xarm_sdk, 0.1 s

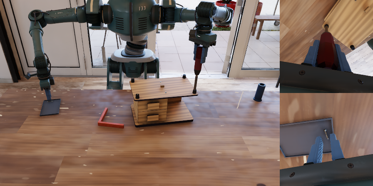R 336 -465 40, 0 -1 -100, -95 -31 0, 18. L 487 317 343, 1 0 -100, -82 -58 -1, 31. Base. Camera 1442 70 753, -85 -1 -53, -2 100 0
right.set_servo_cartesian([335.7, -465.1, 39.7, 179.9, -0.3, -72.2])
right.set_gripper_position(137)
left.set_servo_cartesian([486.8, 317.4, 342.5, -179.5, -0.2, -54.9])
left.set_gripper_position(238)
base.move(0.0, 0.0, 0.0)

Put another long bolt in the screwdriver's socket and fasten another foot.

right.set_servo_cartesian([336.2, -464.9, 39.6, 179.8, -0.3, -72.2])
left.set_servo_cartesian([486.8, 317.6, 335.5, -179.8, 0.1, -55.2])
left.set_gripper_position(0)
base.move(0.1, 0.0, 0.0)
